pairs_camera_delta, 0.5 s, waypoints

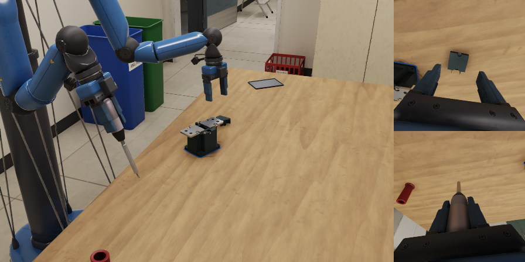R -208 -19 1054, 40 87 30, 35 -44 83, 35. L 77 -141 1623, 9 92 39, 71 -33 62, 75. Base. Camera 737, -2 -89 -46

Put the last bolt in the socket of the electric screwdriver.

R: position x=-1 y=-3 z=+0 rotation rx=-0.2 ry=+0.0 rz=+0.0 grip=-8 | L: position x=+1 y=-1 z=+2 rotation rx=-0.1 ry=-0.6 rz=+0.3 | base forward=+0 left=-1 turn_left=+0.1
